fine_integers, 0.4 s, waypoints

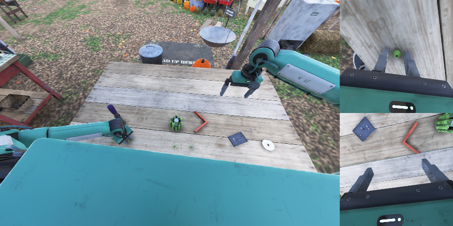R 539 -265 358, 0 1 -100, 0 100 1, 110. L 343 329 22, 0 0 -100, 84 -54 0, 36. Base. Camera 123 9 791, 52 6 -85, 12 -99 0
53926,-26515,35784,40,-31382,-94,11000,34304,32945,2240,27564,15048,-74,3570,0,0,0

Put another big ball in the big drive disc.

53925,-26502,35785,69,-31386,-88,11000,34384,32876,1827,27561,15038,-39,3570,1,0,-1
